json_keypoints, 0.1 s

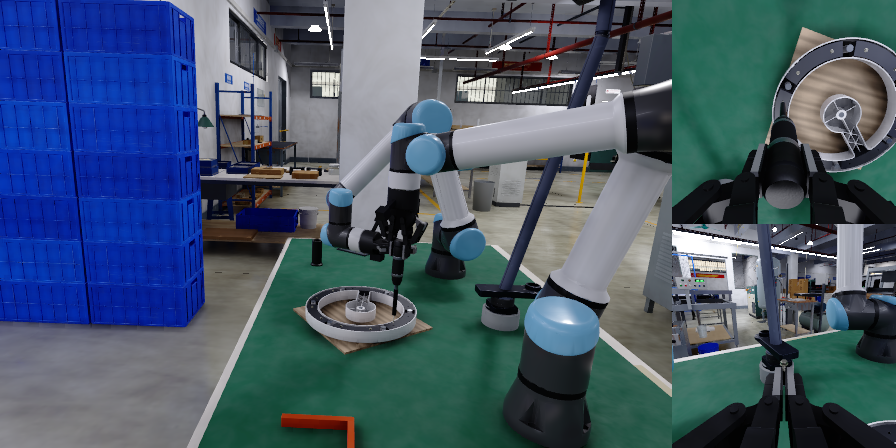R 254 -123 174, -87 50 0, 50 87 1, 2. L 315 120 247, 1 -2 -100, 77 -64 2, 29. Camera 462 1150 542, 1 -97 -23, -100 -2 3
{"right": {"points": [358.4, -182.5, 174.2, 248.8, -132.3, 174.1, 259.7, -113.3, 174.2]}, "left": {"points": [314.8, 122.4, 367.3, 334.5, 103.8, 247.9, 296.4, 135.2, 246.9]}}

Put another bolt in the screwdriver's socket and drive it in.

{"right": {"points": [358.3, -182.5, 174.2, 249.3, -131.5, 174.1, 259.2, -114.1, 174.3]}, "left": {"points": [315.4, 122.7, 364.8, 323.5, 113.1, 245.0, 308.0, 126.0, 244.7]}}
